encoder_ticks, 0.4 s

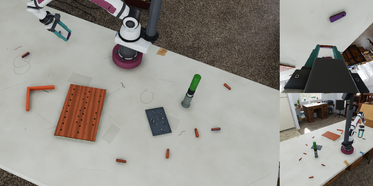R joints 75 57 77 -39 98 -11, 52 -348 62, -30 51 -80, -95 -8 30, 46. Camera 1062 356 1255, -56 -13 -82, -37 92 11
2902,2693,2925,1601,3168,1926,46

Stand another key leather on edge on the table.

2790,2614,3042,1592,3007,2396,36
